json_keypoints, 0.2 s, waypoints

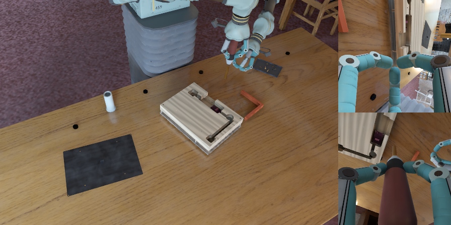R 550 75 319, 0 1 -100, -13 99 1, 26, tips 0 -22 144, 21 12 146, -15 8 144. L 485 205 139, 36 -75 -56, 55 -31 77, 9, tips 0 13 133, 10 -6 133, -11 -6 133. Base. Camera 1208 -554 1002, -56 30 -77, 45 89 1
{"right": {"points": [550.4, 73.7, 438.9, 552.9, 52.1, 318.7, 546.8, 97.5, 319.1], "thumb": [0.0, -21.6, 144.5], "index": [20.8, 11.7, 145.8], "middle": [-15.2, 8.2, 143.8]}, "left": {"points": [441.3, 293.9, 206.2, 493.0, 200.1, 150.3, 477.2, 208.9, 128.2], "thumb": [0.0, 12.6, 132.8], "index": [10.4, -5.8, 132.8], "middle": [-10.7, -6.0, 132.7]}, "base": [0.0, 0.0, 0.000]}

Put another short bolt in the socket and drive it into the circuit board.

{"right": {"points": [557.7, 70.4, 429.7, 559.6, 55.5, 309.7, 556.3, 86.3, 309.8], "thumb": [1.0, 1.7, 130.6], "index": [-11.2, -11.6, 119.3], "middle": [5.8, -2.7, 130.8]}, "left": {"points": [440.5, 307.4, 208.2, 491.2, 219.2, 143.0, 470.5, 225.9, 124.2], "thumb": [0.0, 12.2, 132.1], "index": [10.3, -6.1, 132.3], "middle": [-11.0, -6.0, 132.8]}, "base": [0.0, -0.2, 0.000]}
